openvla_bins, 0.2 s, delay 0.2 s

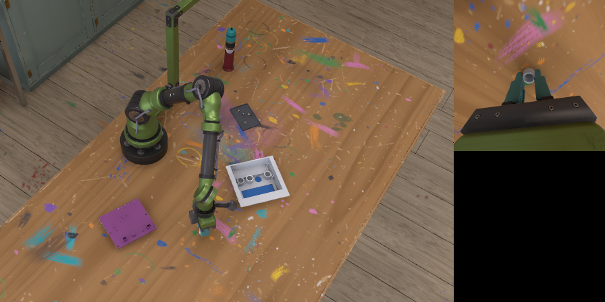R -77 253 1822, -6 58 81, 33 78 -53, 24. Camera 1657, 6 -58 -81

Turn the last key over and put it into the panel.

128 126 126 128 128 128 52
